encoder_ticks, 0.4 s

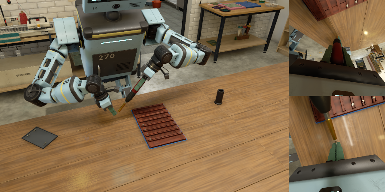R joints 67 40 -54 126 -115 86 -16, 391 -97 827, 4 40 -91, 100 -8 1, 2. L joints 96 40 -66 123 -88 70 -47, 402 33 964, -6 -61 -79, 83 -47 31, 30. Torso joints 399. Base. Camera 1350 -306 1604, -76 30 -57, 36 93 1
2809,2501,1429,3481,737,3025,1866,2,3144,2499,1294,3442,1051,2850,1508,30,399,0,0,2048

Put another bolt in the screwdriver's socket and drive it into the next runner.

2817,2481,1422,3475,729,3033,1879,0,3144,2500,1295,3443,1052,2848,1507,0,400,0,0,2048
